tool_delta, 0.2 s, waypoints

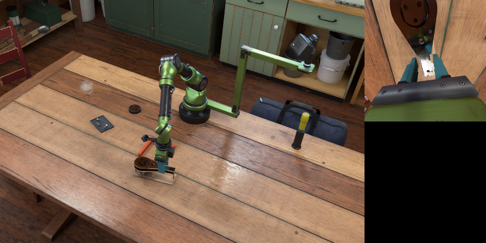R -41 1269 1181, 1 100 0, 26 0 96, 40. Camera 1348, 2 65 76, 100 -3 0

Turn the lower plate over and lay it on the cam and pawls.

R500500500500500500460
